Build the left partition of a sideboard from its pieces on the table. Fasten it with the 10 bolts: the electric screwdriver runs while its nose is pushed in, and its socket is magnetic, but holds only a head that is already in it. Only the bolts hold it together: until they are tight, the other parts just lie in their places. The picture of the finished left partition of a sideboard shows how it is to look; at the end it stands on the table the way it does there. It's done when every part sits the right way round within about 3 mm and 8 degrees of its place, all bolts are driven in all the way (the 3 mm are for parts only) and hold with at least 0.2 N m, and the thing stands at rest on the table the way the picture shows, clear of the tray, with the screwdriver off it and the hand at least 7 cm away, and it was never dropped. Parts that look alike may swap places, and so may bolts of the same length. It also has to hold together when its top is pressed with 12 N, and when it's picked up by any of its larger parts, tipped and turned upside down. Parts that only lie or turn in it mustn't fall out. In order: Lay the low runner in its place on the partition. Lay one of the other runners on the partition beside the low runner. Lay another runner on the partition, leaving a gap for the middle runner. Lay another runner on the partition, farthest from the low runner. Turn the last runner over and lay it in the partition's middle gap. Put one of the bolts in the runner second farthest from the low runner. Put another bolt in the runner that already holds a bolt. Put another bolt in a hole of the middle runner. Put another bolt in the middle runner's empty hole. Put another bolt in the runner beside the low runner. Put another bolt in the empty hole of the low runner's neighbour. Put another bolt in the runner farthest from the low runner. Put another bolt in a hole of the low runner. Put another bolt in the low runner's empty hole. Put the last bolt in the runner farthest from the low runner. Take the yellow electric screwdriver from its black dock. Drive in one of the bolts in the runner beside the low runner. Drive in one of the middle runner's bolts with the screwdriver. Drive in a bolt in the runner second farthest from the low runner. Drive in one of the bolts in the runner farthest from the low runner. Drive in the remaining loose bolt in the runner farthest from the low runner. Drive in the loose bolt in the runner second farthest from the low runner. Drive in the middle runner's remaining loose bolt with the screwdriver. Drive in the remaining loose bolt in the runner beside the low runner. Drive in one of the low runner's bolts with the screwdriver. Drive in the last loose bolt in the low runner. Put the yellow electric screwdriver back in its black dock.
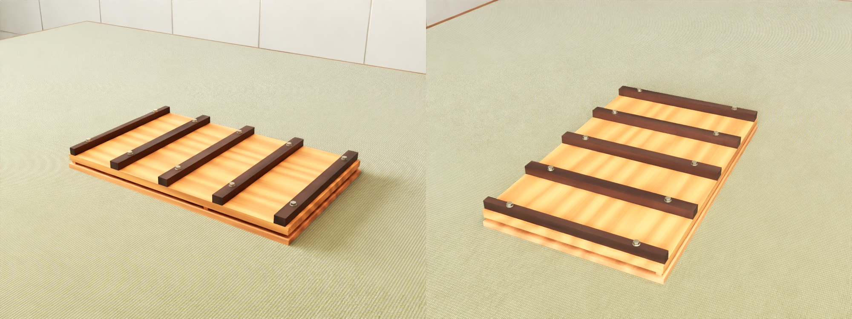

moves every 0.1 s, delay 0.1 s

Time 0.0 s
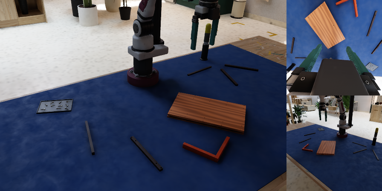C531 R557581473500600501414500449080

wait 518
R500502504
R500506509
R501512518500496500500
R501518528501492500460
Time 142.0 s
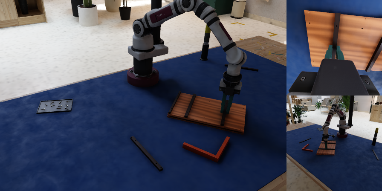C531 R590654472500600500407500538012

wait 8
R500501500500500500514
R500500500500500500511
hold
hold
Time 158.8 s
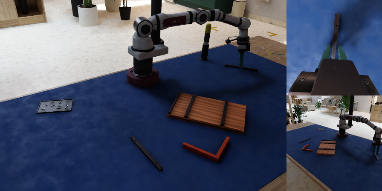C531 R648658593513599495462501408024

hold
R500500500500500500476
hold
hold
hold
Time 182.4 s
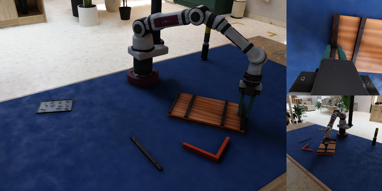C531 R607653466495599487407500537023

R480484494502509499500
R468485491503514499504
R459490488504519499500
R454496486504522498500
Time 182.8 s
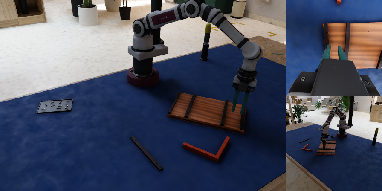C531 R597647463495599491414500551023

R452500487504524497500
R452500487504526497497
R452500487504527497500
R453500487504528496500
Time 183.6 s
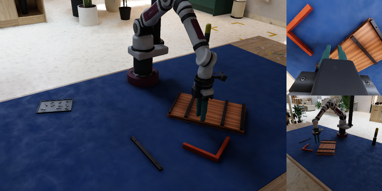C531 R556646451507600502477500597024

R454501488500529495500
R454500488500529495500
R455500488499529495500
R455500487499529495500
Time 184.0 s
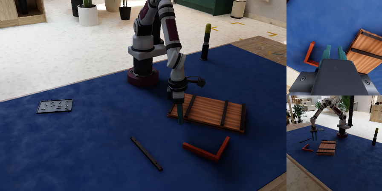C531 R537646446516599497521499598024

R454500486498528495500
R453500487497527496500
R452500487497526497500
R451501487497525497500
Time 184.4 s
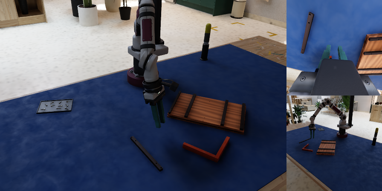C531 R517646441521597487559499581024

R452501486497523498500
R457503487497519498500
R467508490497514499500
R479511494498509500500
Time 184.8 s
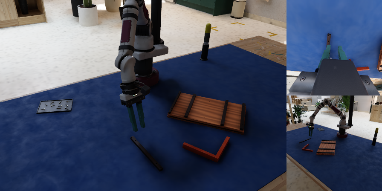C531 R498647435520595477581498559024

R490509497499505501500
R497507499
hold
hold
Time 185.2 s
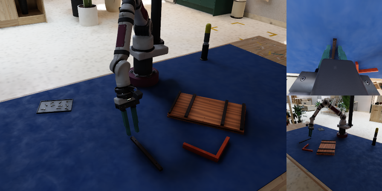C531 R494651434518595474585499553024

hold
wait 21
R500503501
R500507501
R499511501
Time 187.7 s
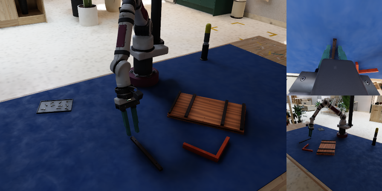C531 R494651434517595474585499553024

R499514501
R500512500
R500509500
R500506500
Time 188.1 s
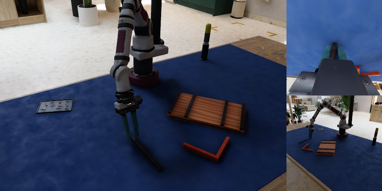C531 R493656434517595474585499553024

R500503500
hold
hold
R500500500500499500497
R500500500500499500496
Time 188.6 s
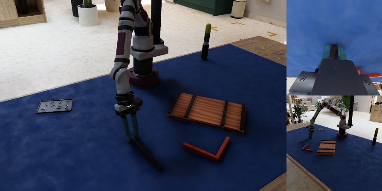C531 R493658434517595474585499553024

R500500500500500500508
R500500500500500500497
hold
hold
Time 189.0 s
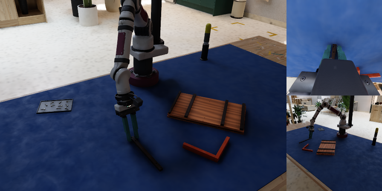C531 R493658434518595474584499554022

hold
R500500500500500500497
hold
R500500500500500500497
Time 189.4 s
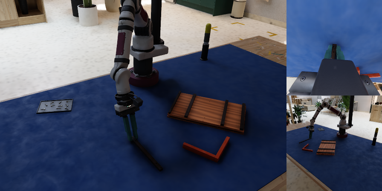C531 R493658434518595474584499554014

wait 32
R500495500
R500488500
R500478500502500501500
R500470500505500503500
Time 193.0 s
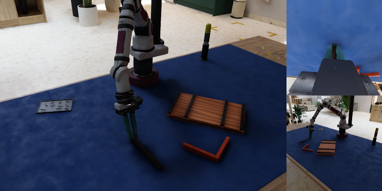C531 R493656434518595474584499554012

R500466499508496506500
R499466499512491508500
R498467500514488511500
R498469500515487513500
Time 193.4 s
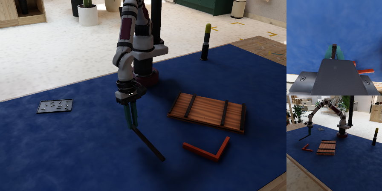C531 R493642434511598486580499560012

R498471499515486514500
R497472499514486515500
R497472499514485516500
R497472498514484518500
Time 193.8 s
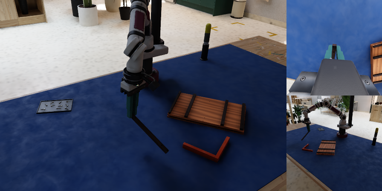C531 R492628434491599508567500575012

R499472498513484519500
R502473499511483520500
R503475500510482522500
R504477501510482523500
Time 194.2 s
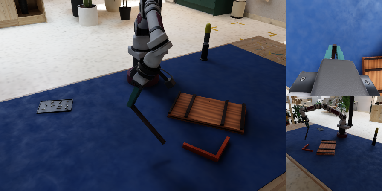C531 R492616433462590519546501589012

R505479501508482524500
R505482501507482525500
R505486501505481525500
R505491501503481525500
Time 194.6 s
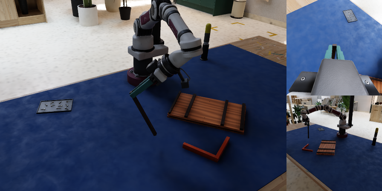C531 R494607434428568514520501598012

R505499501501482524500
R506506501500483524500
R507512502498483523500
R509516503497483522500
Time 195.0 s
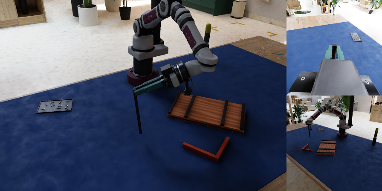C531 R496606434408537492492502600012

R518518505497488517500
R530517508498494510500
R539515512499498503500
R545513514500499499500
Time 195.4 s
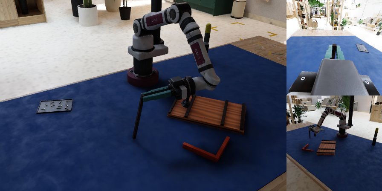C531 R504613436404512473473502596012

R546513514503500491500
R543515513506501482500
R538517511507501476500
R534519510508501473500
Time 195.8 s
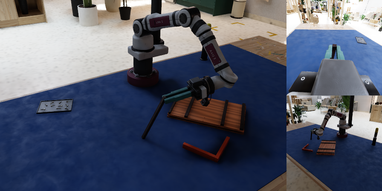C531 R523619442407524473473501596013

R531520509508500472500
R528520508508500472500
R526521507508500472500
R524523506509500471500
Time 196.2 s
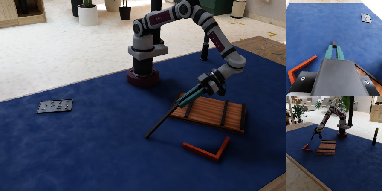C531 R536628446423560478473501596013

R521524505509501471500
R519525505508501471500
R517527505508500471500
R515528504508500472500
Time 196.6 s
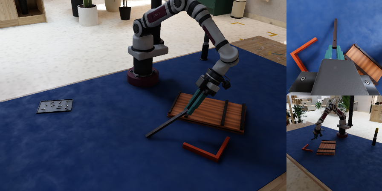C531 R545638449453587487473500596013

R513528502507501473500
R511528501507501475500
R507525500505500481500
R504521499503500486500
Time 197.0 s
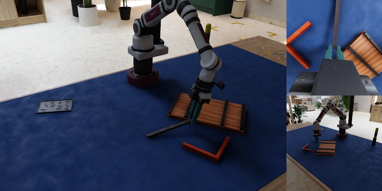C531 R551651451488599498474499596012

R502515499
R501510499
hold
R501501499500500499500
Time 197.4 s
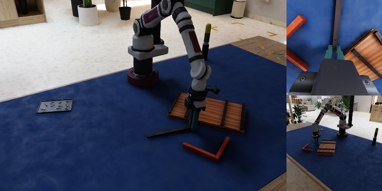C531 R552658451500600501474499596013

hold
R500500500
hold
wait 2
R500500500500500500512
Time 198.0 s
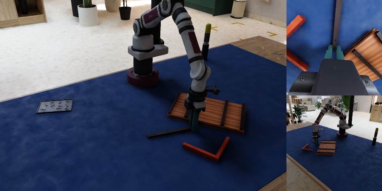C531 R552659451500600501473499596012

hold
hold
hold
hold
hold
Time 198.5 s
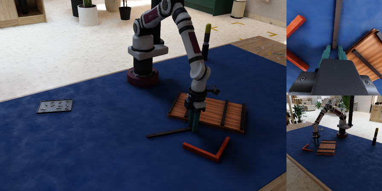C531 R552659451500600501473499596024

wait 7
R499496500
R498491499
R489488497
R476486493
R466489491
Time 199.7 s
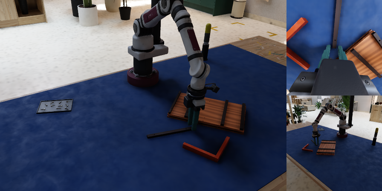C531 R550655450501600501473499596024

R462495489
R466499490
R473499492
R482500495
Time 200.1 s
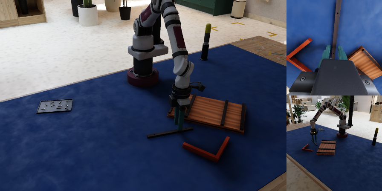C531 R535653446501600501473499596024

R489500497
R495500498
R498500499
hold
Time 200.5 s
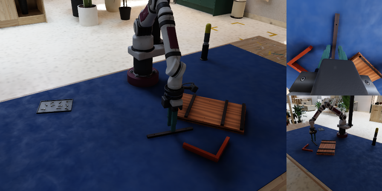C531 R530652444501600501473499596024

hold
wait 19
R500503500
R499506499
R499509500
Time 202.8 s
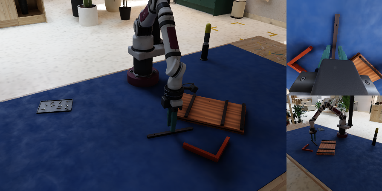C531 R529653444500600501473499596024

R500511501
R500510500499500500500
R500508500
R500505500
